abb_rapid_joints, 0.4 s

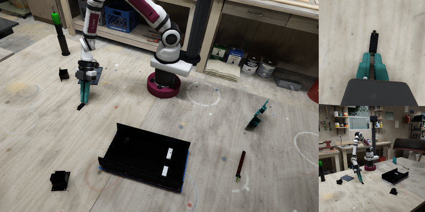R joints 63 42 120 65 33 -140, 265 -285 780, 47 8 -88, 2 -100 -8, 6. Camera 760 214 1432, -67 -20 -72, -36 93 8
MoveAbsJ [63.4,42.4,119.7,64.6,33.0,-140.4], vmax, fine, tool0;
g_MoveTo 6.2;

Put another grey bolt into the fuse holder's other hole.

MoveAbsJ [63.7,43.1,119.1,63.5,33.2,-140.0], vmax, fine, tool0;
g_MoveTo 0.0;
